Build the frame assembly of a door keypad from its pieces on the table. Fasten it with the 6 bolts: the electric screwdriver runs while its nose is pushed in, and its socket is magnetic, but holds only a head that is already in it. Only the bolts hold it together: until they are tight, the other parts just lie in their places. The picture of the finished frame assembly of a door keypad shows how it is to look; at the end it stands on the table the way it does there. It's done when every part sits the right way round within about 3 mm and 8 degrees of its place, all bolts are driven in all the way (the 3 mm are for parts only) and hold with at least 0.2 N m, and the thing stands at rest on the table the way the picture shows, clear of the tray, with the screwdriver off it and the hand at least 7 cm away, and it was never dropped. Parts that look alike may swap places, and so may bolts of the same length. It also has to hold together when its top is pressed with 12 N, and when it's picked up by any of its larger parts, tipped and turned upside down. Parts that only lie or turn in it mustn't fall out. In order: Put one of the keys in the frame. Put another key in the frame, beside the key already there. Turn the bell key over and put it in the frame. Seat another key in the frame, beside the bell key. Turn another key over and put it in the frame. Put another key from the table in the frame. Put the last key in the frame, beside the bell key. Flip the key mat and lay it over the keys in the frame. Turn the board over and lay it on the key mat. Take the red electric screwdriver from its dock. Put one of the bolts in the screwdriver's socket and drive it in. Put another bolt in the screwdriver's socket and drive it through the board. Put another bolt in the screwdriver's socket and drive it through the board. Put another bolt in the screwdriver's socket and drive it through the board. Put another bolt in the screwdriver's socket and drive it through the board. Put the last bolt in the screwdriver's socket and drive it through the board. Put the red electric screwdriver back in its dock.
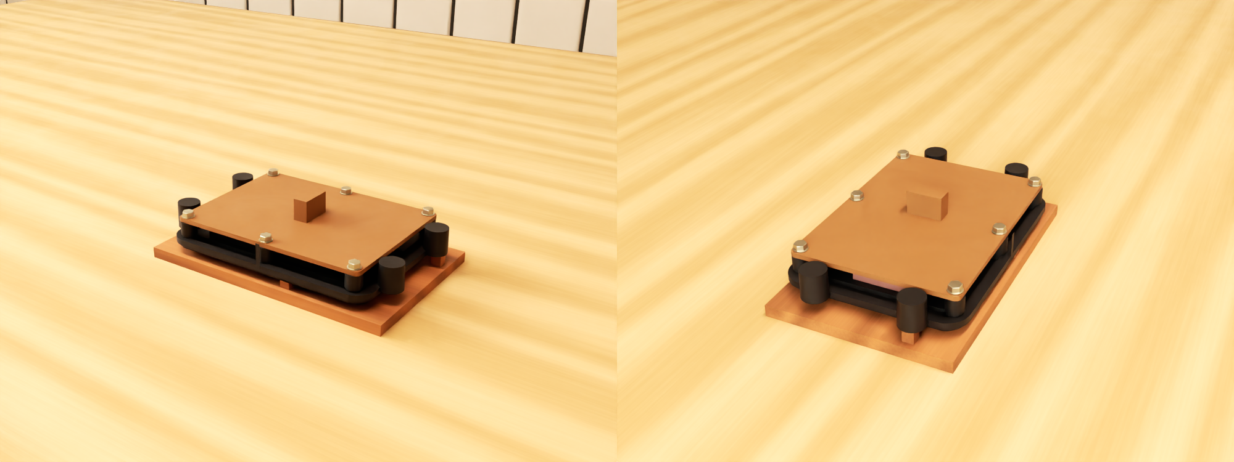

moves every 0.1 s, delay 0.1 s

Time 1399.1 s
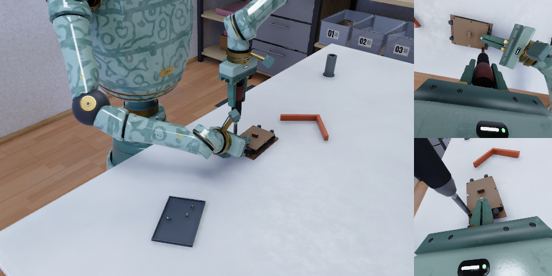C534 R530661490560543568575500434001e429617461 L521632494499600500434500425034e557560555

hold
hold
hold
hold
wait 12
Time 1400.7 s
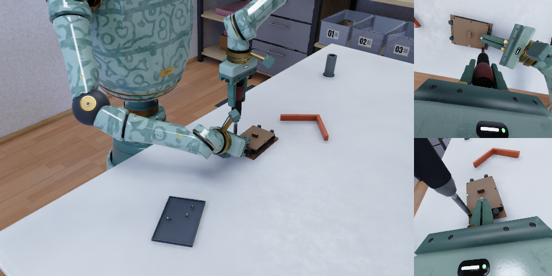C534 R530661490560543568575500434001e429617461 L521632494499600500434500425034e557560555

hold
hold
hold
hold
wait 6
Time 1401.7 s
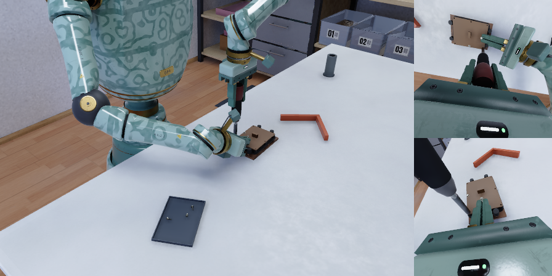C534 R530661490560543568575500434001e429617461 L521632494499600500434500425034e557560555

hold
hold
hold
hold
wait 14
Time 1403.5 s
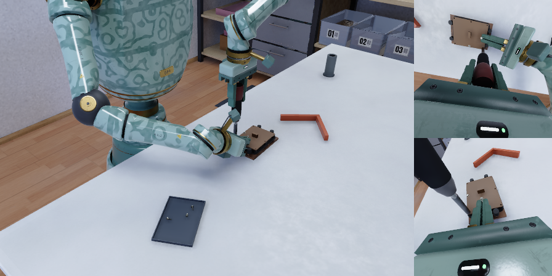C534 R530661490560543568575500434001e429617461 L521632494499600500434500425034e557560555

hold
hold
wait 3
L500502501
L500501501
